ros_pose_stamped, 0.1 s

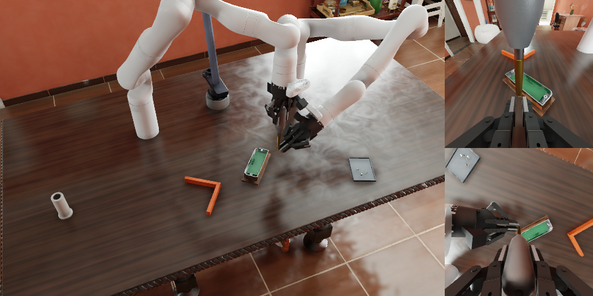R 433 74 234, 0 0 -100, 32 -95 0, 35. L 430 101 84, 8 -88 -47, -100 -9 0, 10. Camera 1359 -447 1132, -68 23 -70, 36 93 -4
right_pose: {position: {x: 0.4329, y: 0.0739, z: 0.2343}, orientation: {x: 0.986, y: 0.164, z: 0.000, w: 0.002}}
right_gripper: {position: 0.0353}
left_pose: {position: {x: 0.4298, y: 0.1006, z: 0.0838}, orientation: {x: 0.632, y: -0.578, z: 0.381, w: 0.349}}
left_gripper: {position: 0.0100}

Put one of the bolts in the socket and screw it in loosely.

right_pose: {position: {x: 0.4331, y: 0.0737, z: 0.2351}, orientation: {x: 0.986, y: 0.164, z: 0.000, w: 0.002}}
right_gripper: {position: 0.0256}
left_pose: {position: {x: 0.4286, y: 0.1148, z: 0.0868}, orientation: {x: 0.634, y: -0.575, z: 0.380, w: 0.350}}
